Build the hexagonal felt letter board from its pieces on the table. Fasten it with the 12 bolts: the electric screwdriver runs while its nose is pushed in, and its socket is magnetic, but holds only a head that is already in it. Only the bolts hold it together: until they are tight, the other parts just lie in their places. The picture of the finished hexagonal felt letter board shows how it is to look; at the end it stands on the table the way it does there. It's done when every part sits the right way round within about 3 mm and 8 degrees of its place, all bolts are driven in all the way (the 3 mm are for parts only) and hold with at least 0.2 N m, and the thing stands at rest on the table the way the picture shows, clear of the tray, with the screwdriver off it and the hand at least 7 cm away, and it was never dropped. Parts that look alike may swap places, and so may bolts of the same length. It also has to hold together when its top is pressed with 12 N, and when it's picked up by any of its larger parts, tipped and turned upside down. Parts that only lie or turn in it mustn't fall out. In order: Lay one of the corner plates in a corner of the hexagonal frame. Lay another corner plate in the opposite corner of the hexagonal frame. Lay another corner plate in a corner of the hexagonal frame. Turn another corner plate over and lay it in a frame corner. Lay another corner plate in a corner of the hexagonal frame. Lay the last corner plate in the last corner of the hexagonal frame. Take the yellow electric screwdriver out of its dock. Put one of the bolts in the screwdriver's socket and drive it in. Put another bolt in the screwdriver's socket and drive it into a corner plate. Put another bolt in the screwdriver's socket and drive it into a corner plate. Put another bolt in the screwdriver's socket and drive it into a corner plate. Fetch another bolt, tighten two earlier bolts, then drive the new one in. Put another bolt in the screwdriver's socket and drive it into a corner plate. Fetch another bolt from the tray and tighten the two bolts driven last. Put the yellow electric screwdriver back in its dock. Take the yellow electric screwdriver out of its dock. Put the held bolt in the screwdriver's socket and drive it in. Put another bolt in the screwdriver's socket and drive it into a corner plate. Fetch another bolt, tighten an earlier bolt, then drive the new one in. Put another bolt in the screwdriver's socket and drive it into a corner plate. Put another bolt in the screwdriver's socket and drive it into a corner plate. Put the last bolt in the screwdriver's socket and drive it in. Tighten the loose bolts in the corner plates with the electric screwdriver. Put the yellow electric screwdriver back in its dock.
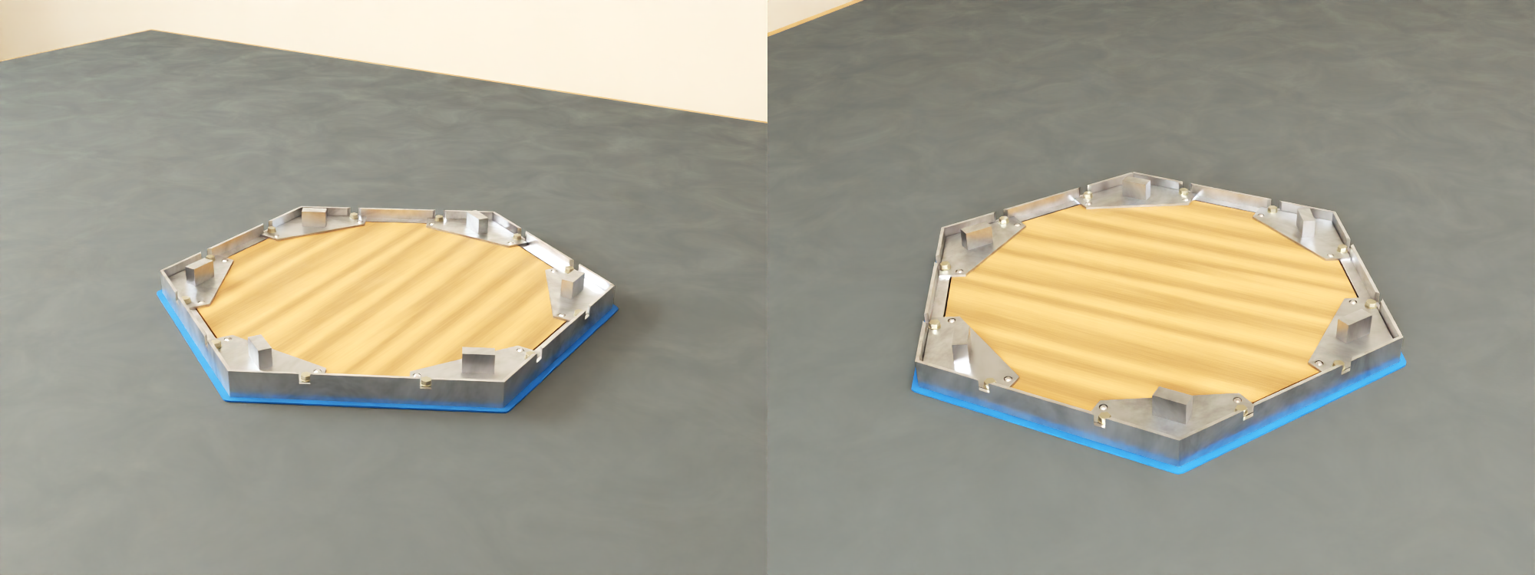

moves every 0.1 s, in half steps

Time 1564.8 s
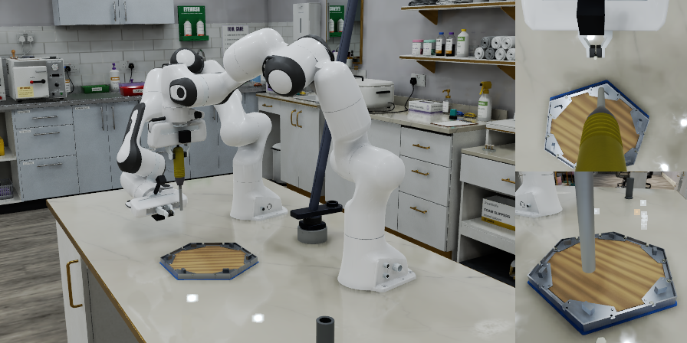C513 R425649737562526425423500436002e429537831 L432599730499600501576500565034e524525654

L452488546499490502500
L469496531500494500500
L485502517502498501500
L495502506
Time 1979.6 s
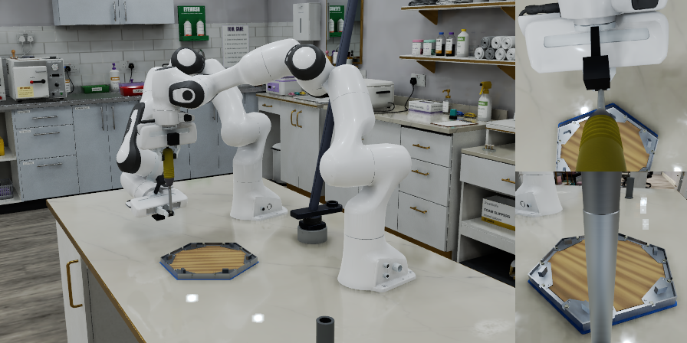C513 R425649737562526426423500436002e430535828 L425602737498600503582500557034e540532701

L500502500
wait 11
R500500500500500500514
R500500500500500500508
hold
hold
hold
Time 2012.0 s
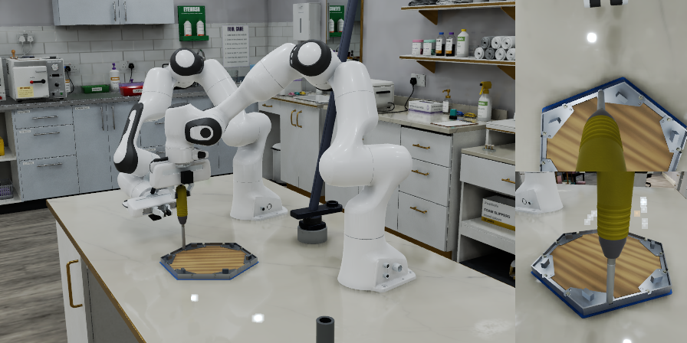C513 R421650741562526426423500436010e429536830 L437629717498600503582500558034e544527698

L500498500
L500498500
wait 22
L500502500
L500508500
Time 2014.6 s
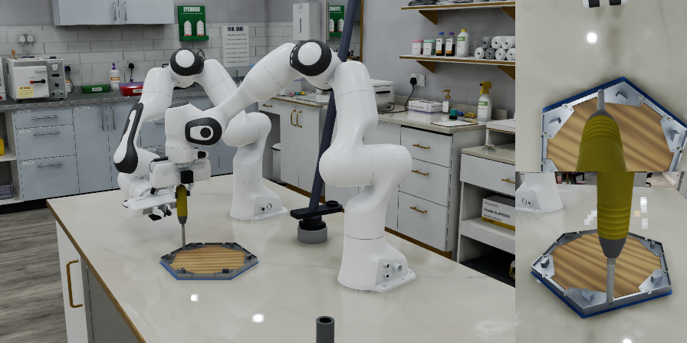C513 R421650741562526426423500436010e429536830 L437629717498600503582500557034e544527698

L502512501
L502504501
L500496500
hold
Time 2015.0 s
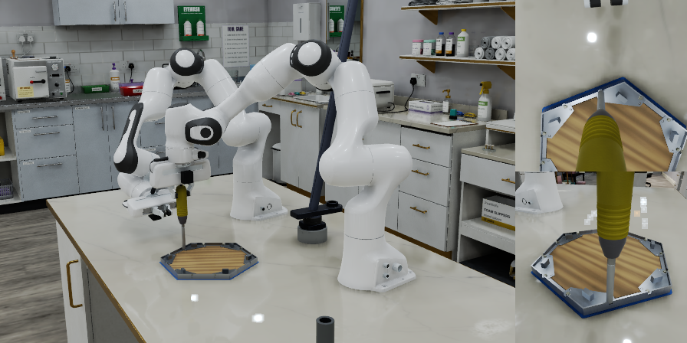C513 R421650741562526426423500436010e429536830 L437629717498600503582500558034e544527698

L500500500
hold
hold
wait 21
L501506498
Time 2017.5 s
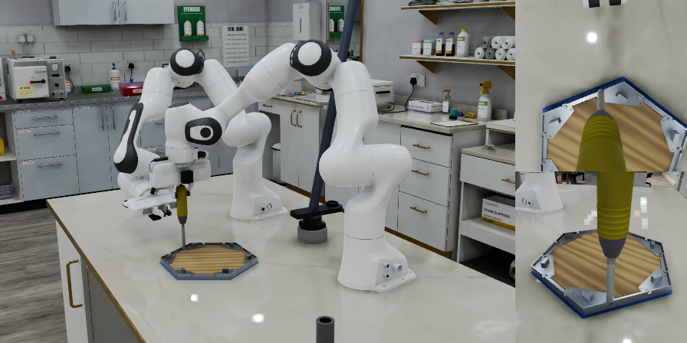C513 R421650741562526426423500436010e429536830 L437629717498600503582500557034e544527698

L501512498
L501508498
L502498501
L502496501
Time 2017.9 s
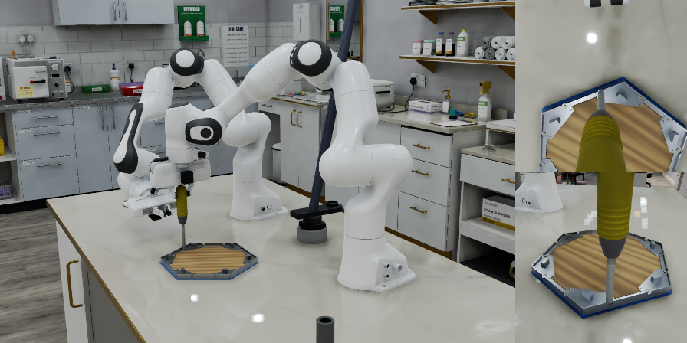C513 R421650741562526426423500436010e429536830 L437629717498600503582500558034e544527698

hold
hold
hold
L500500500
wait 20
L500502500
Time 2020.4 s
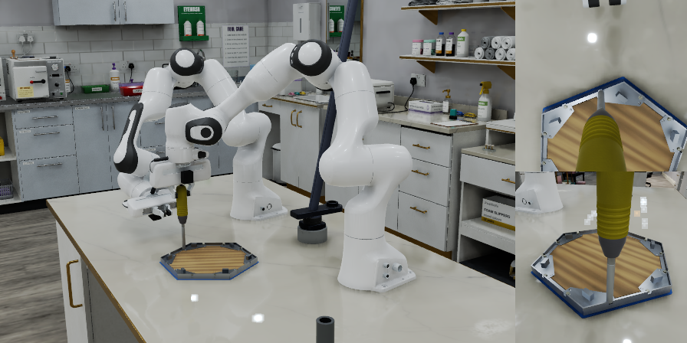C513 R421650741562526426423500436010e429536830 L437629717498600503582500557034e545527698

L500510500
L500512500e494502499
L500504500
L501496498
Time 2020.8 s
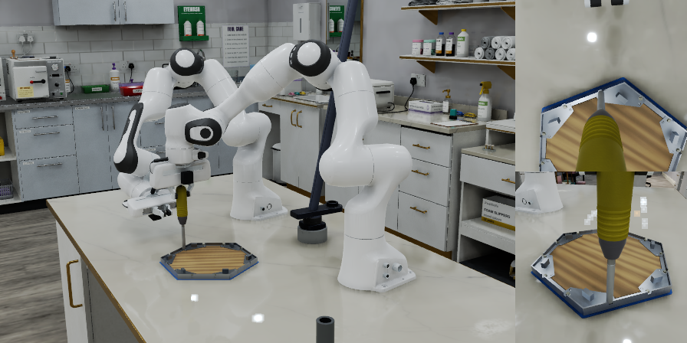C513 R421650741562526426423500436010e429536830 L437629717498600503581500558034e544527698

L501496498
hold
hold
hold
L500500500
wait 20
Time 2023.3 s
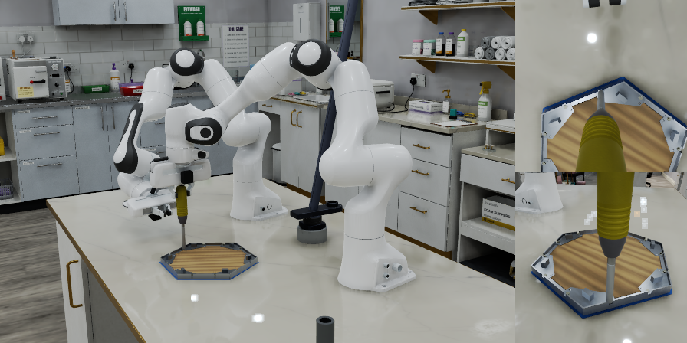C513 R421650741562526426423500436010e429536830 L437629717498600503582500557034e544527697

L500506500
L500512500
hold
L500500500
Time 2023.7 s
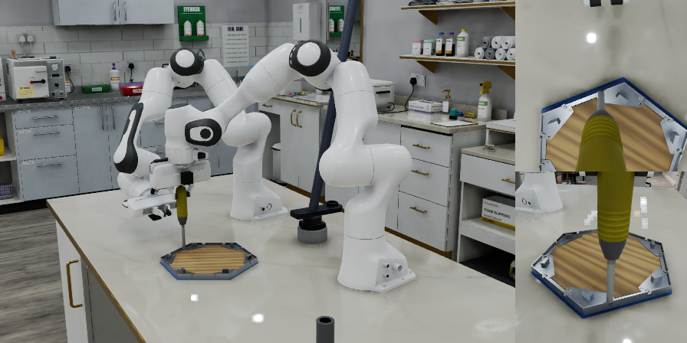C513 R421650741562526426423500436010e429536830 L437629717498600503581500558034e544527698

L502496501
L502498501
L500500500
hold
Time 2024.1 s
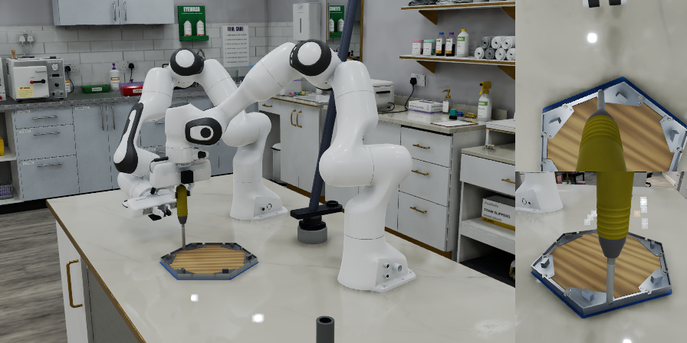C513 R421650741562526426423500436010e429536830 L437629717498600503582500557034e544527697

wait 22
L500504500
L500506500
L503510499
L503510499
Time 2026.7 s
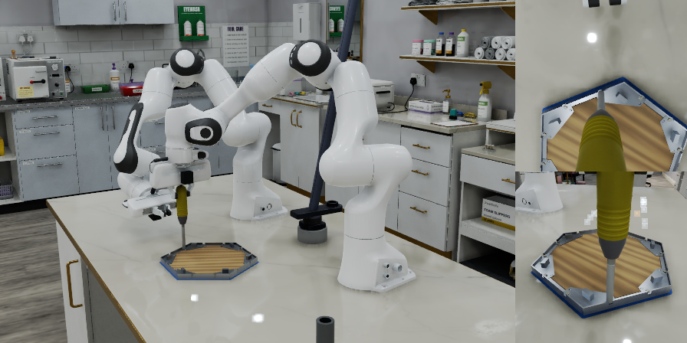C513 R421650741562526426423500436010e429536830 L437629717498600503582500557034e544527698

L500504500
L500498500
L500498500
L501498498
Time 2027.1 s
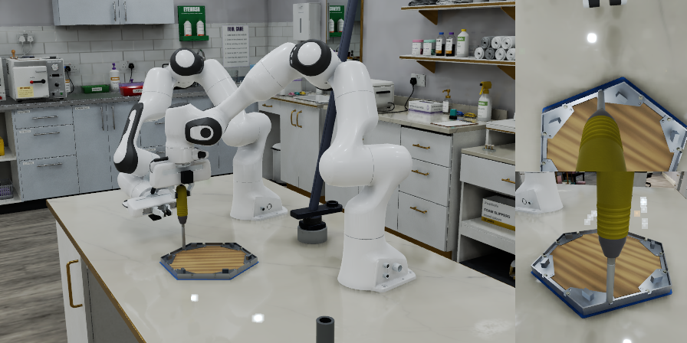C513 R421650741562526426423500436010e429536830 L437629717498600503582500557034e544527697

L500500500
hold
hold
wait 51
L500496500
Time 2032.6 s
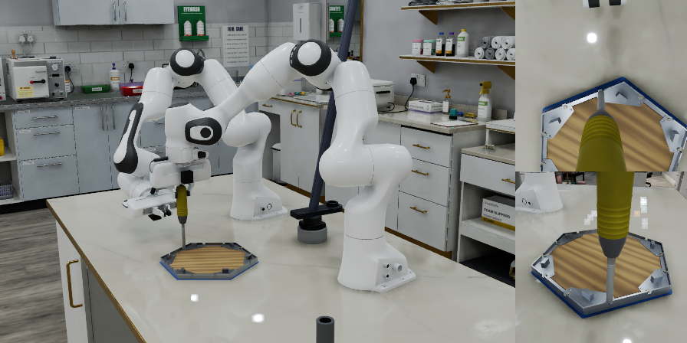C513 R421650741562526426423500436010e429536830 L437629717498600503582500557034e544527698

L500492500
L500482500
L499472502
L499470502
